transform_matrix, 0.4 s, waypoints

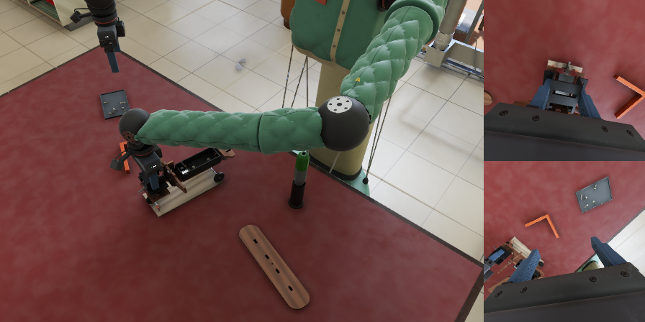R 675 -423 308, 0 0 -100, -64 -77 0, 99. L 839 -121 119, 0 0 -100, -23 -97 0, 48. Camera 1254 583 1057, -51 -44 -74, -65 76 0
right matrix: 0.766 -0.643 -0.001 0.675 -0.643 -0.766 0.004 -0.423 -0.003 -0.002 -1.000 0.308; gripper: 0.099
left matrix: 0.973 -0.232 -0.003 0.839 -0.232 -0.973 0.001 -0.121 -0.003 0.000 -1.000 0.119; gripper: 0.048

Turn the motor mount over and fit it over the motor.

left matrix: 0.973 -0.232 -0.003 0.839 -0.232 -0.973 0.001 -0.120 -0.003 0.000 -1.000 0.110; gripper: 0.037
